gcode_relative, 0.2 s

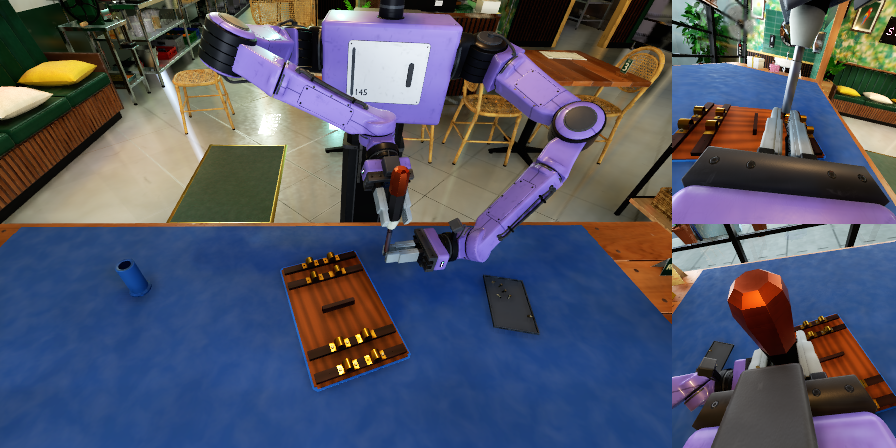R 516 28 229, 84 23 -49, 26 -97 0, 35. L 499 33 106, 25 -97 0, -97 -25 0, 11. Base. Camera 989 -58 634, -74 -5 -68, -9 100 2

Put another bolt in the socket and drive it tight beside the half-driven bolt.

T1 G91 G1 X0.0 Y0.0 Z0.0 A0.0 B0.0 C0.0 S26.1
T2 G91 G1 X-0.3 Y1.3 Z-1.5 A0.0 B0.0 C0.0 S10.3
